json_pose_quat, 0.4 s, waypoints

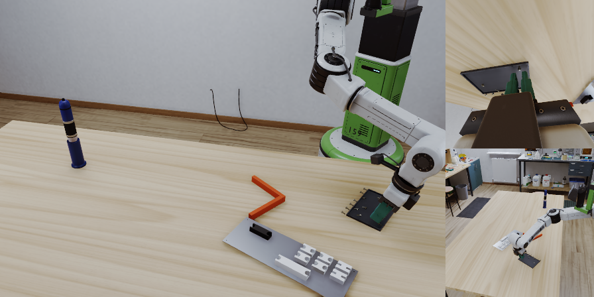R 702 465 32, 5 -30 -95, 99 16 0, 11. Base. Camera 1517 776 721, -56 -64 -53, -75 66 0
{"arm": {"position": [0.702, 0.465, 0.032], "rotation": [0.117, 0.639, 0.753, -0.101], "gripper": 0.011}, "base": [0.000, 0.000, 0.000]}

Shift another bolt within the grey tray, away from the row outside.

{"arm": {"position": [0.691, 0.457, 0.048], "rotation": [0.081, 0.492, 0.862, -0.093], "gripper": 0.015}}
